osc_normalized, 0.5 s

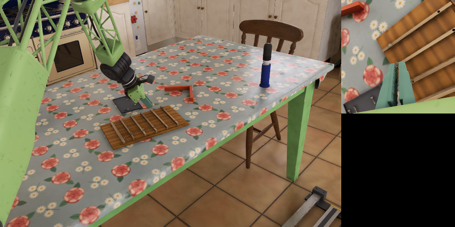R 933 -151 40, 25 -41 -88, -96 -21 -18, 6. Base. Camera -150 -360 633, 86 10 -50, 8 -99 -7

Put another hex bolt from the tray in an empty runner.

[0.001, -0.003, -0.053, 0.000, 0.000, 0.000, 1.00, 0.000, 0.000, 0.000]
